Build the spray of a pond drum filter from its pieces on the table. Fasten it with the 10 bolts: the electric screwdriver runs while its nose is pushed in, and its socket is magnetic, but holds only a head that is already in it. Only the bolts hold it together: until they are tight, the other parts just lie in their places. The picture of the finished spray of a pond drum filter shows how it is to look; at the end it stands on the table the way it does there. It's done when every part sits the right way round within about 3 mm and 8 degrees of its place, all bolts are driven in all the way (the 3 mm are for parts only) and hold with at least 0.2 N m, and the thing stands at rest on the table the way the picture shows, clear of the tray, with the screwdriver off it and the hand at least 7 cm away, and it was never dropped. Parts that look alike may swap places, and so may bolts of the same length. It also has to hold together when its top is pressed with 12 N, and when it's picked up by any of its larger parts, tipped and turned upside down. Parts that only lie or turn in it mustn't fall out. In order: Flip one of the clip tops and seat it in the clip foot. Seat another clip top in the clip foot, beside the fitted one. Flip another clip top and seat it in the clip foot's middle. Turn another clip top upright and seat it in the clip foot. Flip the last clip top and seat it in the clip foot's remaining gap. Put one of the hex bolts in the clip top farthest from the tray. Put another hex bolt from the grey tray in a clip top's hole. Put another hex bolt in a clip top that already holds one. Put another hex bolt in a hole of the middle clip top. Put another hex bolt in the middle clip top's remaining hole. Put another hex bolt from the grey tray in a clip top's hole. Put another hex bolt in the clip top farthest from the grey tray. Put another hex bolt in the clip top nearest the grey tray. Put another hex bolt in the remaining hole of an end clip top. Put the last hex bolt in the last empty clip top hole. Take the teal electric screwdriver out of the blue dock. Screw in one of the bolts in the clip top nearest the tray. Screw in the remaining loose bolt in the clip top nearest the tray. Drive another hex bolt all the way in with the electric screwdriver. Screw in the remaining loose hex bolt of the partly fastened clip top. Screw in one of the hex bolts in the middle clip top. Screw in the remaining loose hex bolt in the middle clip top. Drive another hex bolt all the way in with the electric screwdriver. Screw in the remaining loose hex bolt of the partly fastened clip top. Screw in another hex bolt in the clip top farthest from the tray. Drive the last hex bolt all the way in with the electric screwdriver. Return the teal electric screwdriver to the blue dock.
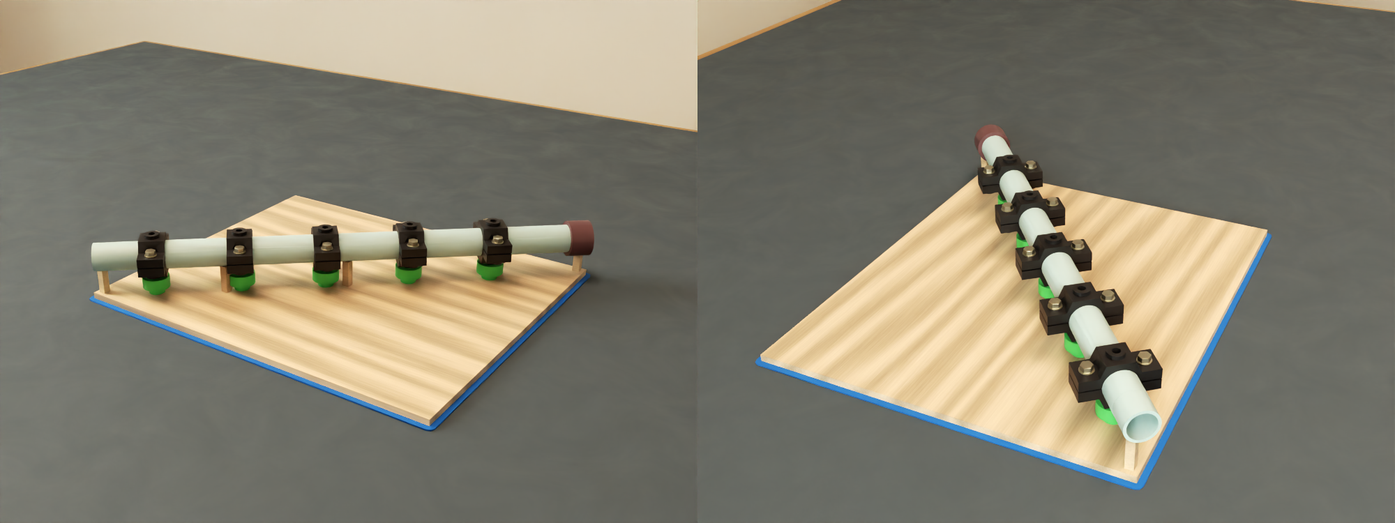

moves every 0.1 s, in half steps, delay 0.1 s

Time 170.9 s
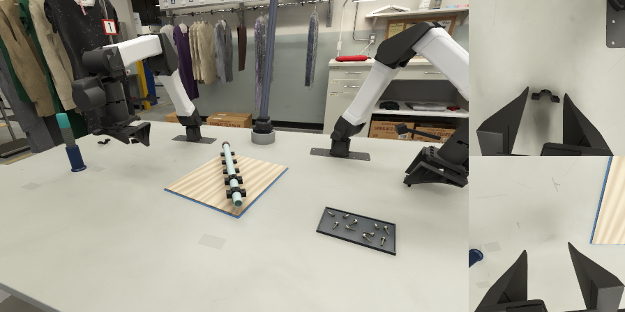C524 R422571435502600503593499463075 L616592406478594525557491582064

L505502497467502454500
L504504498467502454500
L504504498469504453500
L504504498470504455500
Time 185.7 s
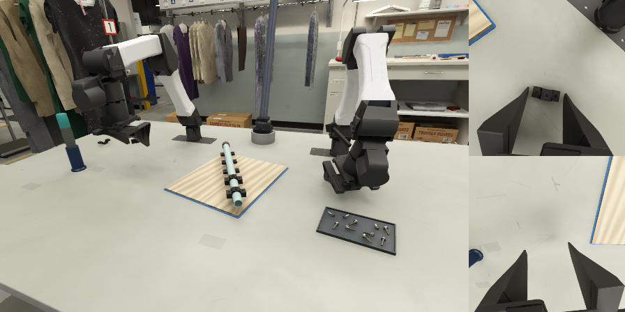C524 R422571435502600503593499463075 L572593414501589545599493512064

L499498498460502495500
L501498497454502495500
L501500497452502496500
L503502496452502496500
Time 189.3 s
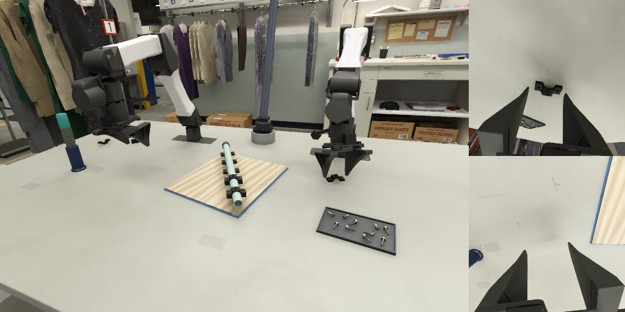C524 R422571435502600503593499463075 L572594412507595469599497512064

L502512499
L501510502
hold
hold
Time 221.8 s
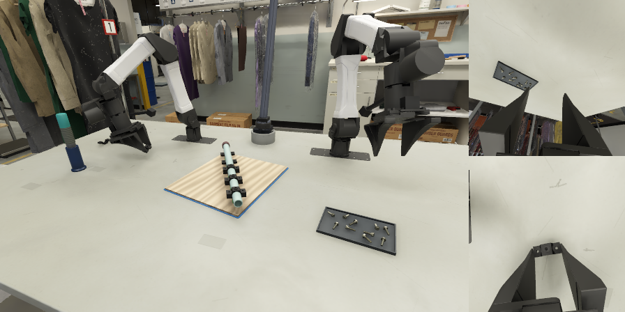C524 R415588470527596498493500400048 L591569389500593462600499498062

R518518483493496481500
R513520490497498488500
R505518496
R502514499
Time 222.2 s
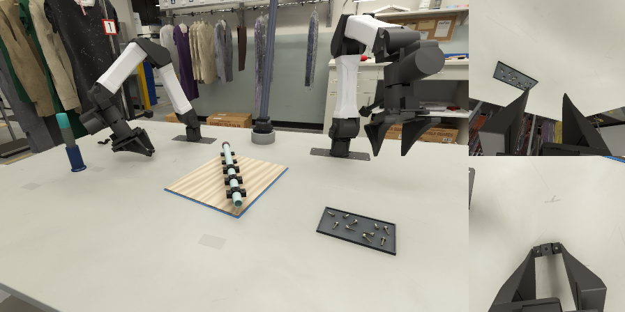C524 R419591467540592496495498400048 L591569389500593462600499498062

R503512501
R504508500
hold
hold
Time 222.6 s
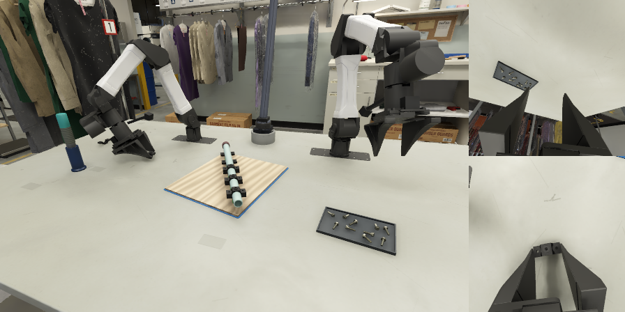C524 R419593467540591496496498400048 L591569389500593462600499498062

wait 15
R502504499
R504508498501502497500
R505510497500504496500
R504514498501502497500
R502512499500500500514
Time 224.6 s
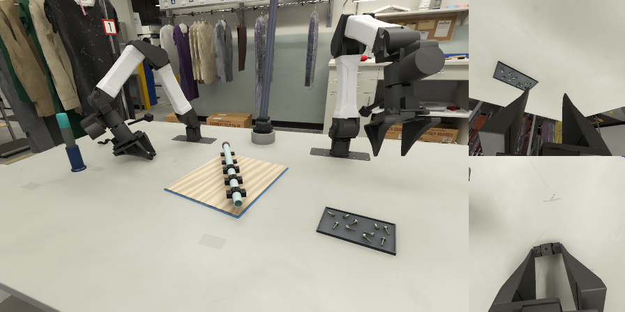C524 R419594467541591496494498400048 L591569389500593462600499498062

R500510500500500500500
R504506500501500497514
hold
R502502499
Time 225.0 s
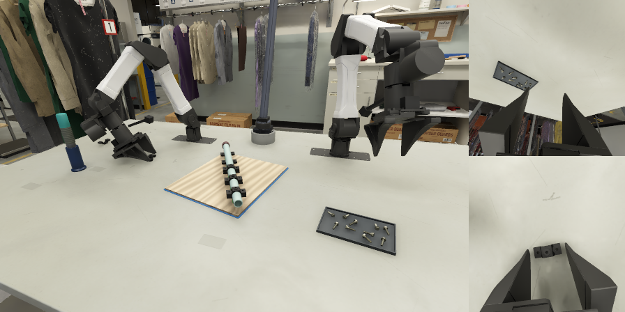C524 R419595467541591496494498400064 L591569389500593462600499498062

hold
R502502499500500500500
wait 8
R500498500502500504500
R500494500502498510500
R500490500502498523500
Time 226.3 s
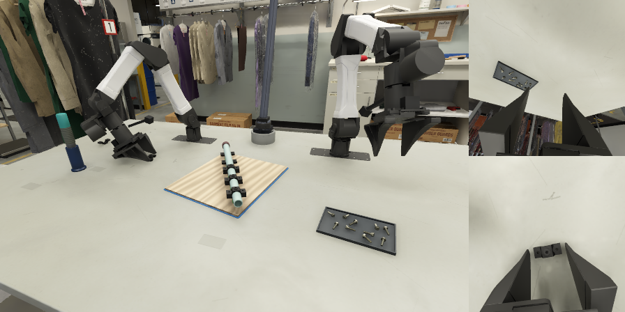C524 R419595467540592497494499400064 L591569389500593462600499498062

R500490500503498534500
R499492498503500545500
R496494497503500554500
R496496500502500556500
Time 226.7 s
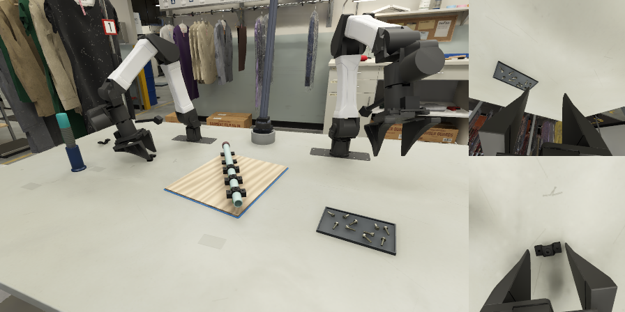C524 R419593466517599499496500400064 L591569389500593462600499498062

R496498500501502555500
R496498500502502547500
R497498499501502539500
R495496498498502534500
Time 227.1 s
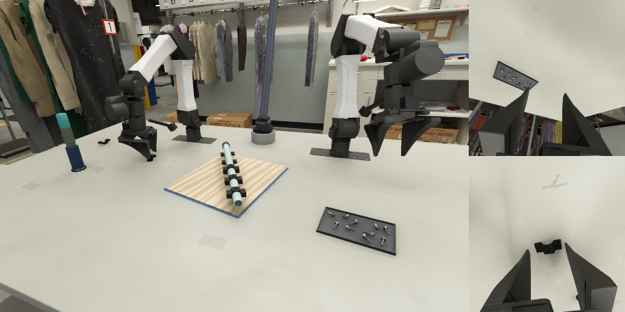C524 R418593466482598500496499400064 L591569389500593462600499498062

R496496497497502526500
R496496497498500519500
R499498498497500512500
R500500500498500510500
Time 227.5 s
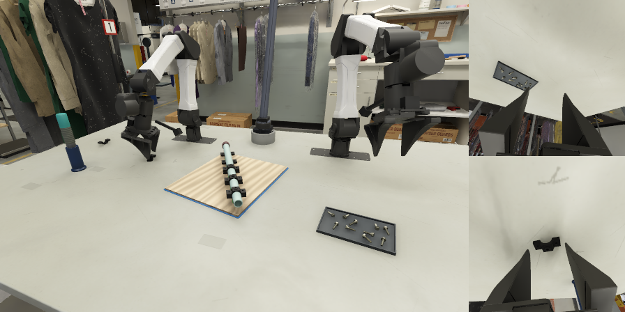C524 R418592465467595499495497400064 L591569389500593462600499498062

R500500500
hold
R499498498499502503500
hold
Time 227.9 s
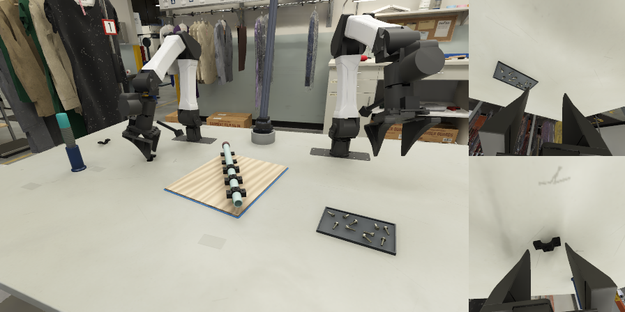C524 R418592466464593498495496400064 L591569389500593462600499498062

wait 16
R498500501
R498508501499500498500
R498514501
R498516501501500497500
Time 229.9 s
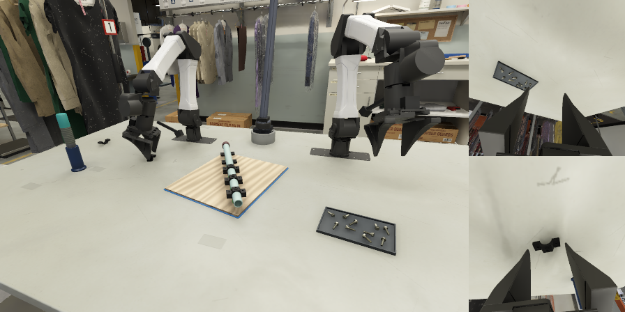C524 R418593465464593498495496400064 L591569389500593462600499498062

R498514501
hold
hold
R501504502500500500481
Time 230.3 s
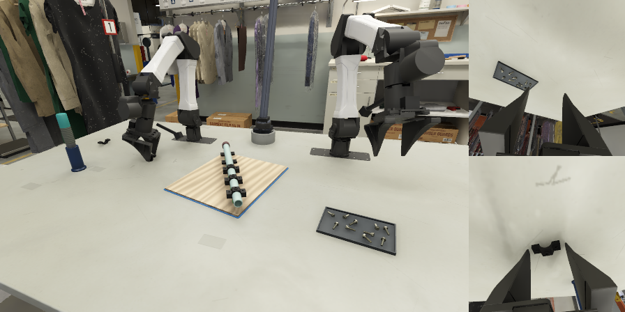C524 R417595465464593498495496400064 L591569389500593462600499498062

hold
hold
hold
R501502502
R501502502500500500495
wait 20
R501496502
R500488500
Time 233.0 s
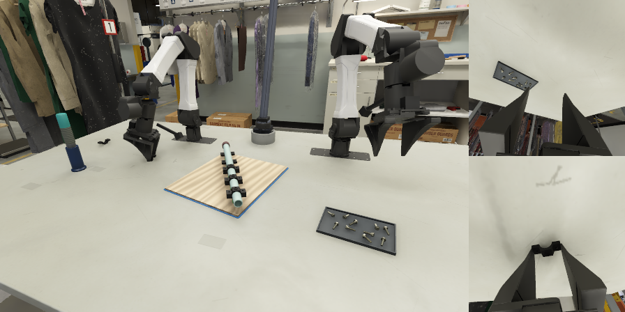C524 R417595465464593498495496400048 L591569389500593462600499498062

R498482501
R496478497498500501500
R504474489498494501500
R513472481498486501500
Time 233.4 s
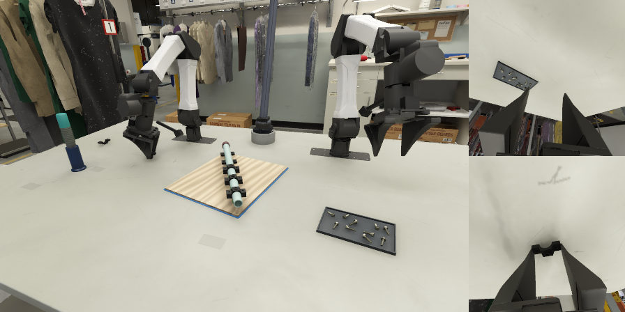C524 R418592465465594498495497400048 L591569389500593462600499498062

R531474468499470498500
R552478456501454497500
R571480445502440499500
R588480439502428499500
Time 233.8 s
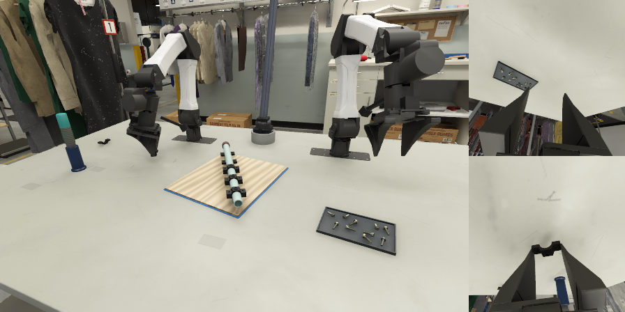C524 R425587458467594490518497402048 L591569389500593462600499498062

R603478443502422499500
R610478453502422499500
R615480463500422500500
R616480474500422500500
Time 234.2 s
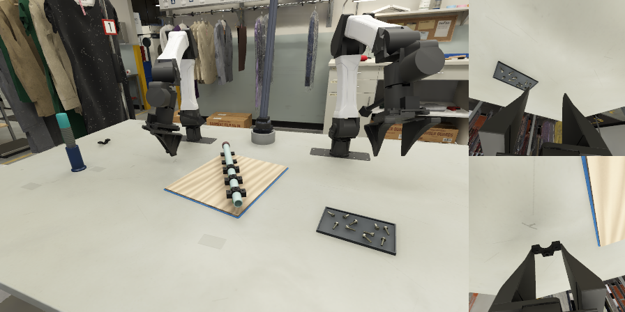C524 R443584448474594477560497420048 L591569389500593462600499498062

R620480483501422502500
R620480492501424502500
R614482504501428502500
R607484512498434501500
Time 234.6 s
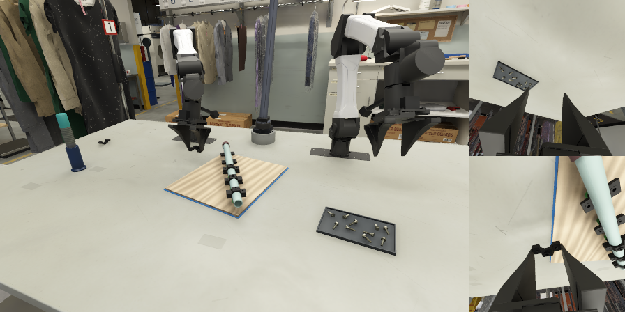C524 R470579445491594466594497467048 L591569389500593462600499498062

R594488516498444501500
R578492516498456501500
R560498516498466501500
R545504516500476500500
